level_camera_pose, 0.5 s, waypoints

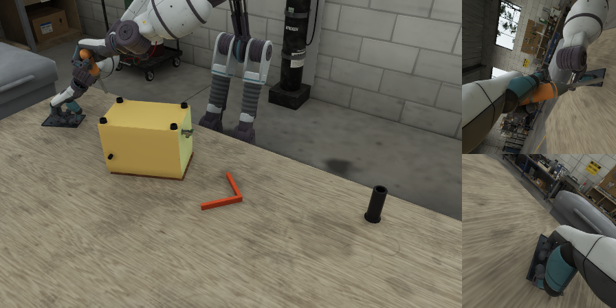R -655 851 1391, 0 100 0, -99 0 15, 2, tips 24 41 133, 27 74 135, 8 54 93. L -502 556 1204, -61 73 -31, 71 34 -62, 0, tips 83 -119 98, 31 -42 94, 8 -42 79. Base. Camera 856, 0 58 81, 100 0 0
R336713598500600500401500515002t500500500i500500500m500500500 L374639551439573469571534438000t500500500i500500500m500500500 B500500500

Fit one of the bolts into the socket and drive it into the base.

R336714598500600499401501515003i499502502 L375639551439573470571534439000t501501501i500499493m500494494
